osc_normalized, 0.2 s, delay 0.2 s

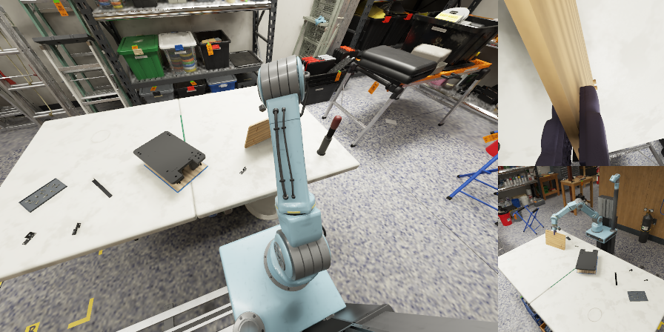R 634 -205 171, 26 6 -96, 94 21 27, 7. Base. Camera 11 159 676, 59 -21 -78, -34 -94 0

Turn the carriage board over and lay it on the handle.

[-0.004, 0.006, 0.050, -0.010, 0.053, -0.002, 1.00, 0.000, 0.000, 0.000]
